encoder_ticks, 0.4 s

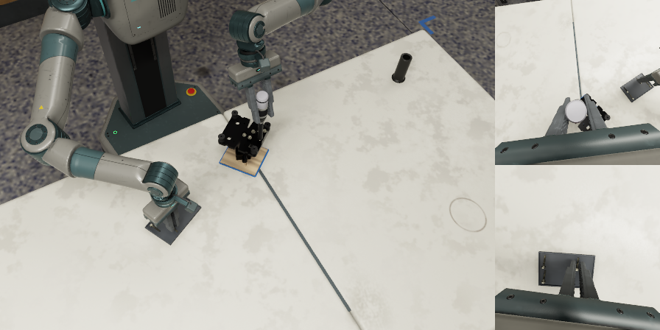R joints 76 40 -73 80 -102 96 -158, 699 -316 792, 0 0 -100, 26 -96 0, 10. L joints 101 18 -78 93 -98 97 -111, 673 18 1026, 34 -3 -94, -9 -100 0, 33. Torso joints 583. Base. Camera 1322 -527 2128, -42 32 -85, 59 81 1
2914,2508,1221,2959,887,3140,252,10,3194,2248,1157,3107,930,3154,785,33,583,0,0,2048

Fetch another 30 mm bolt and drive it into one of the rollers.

2900,2507,1217,2954,880,3125,252,10,3190,2247,1155,3105,929,3152,784,18,583,0,0,2048
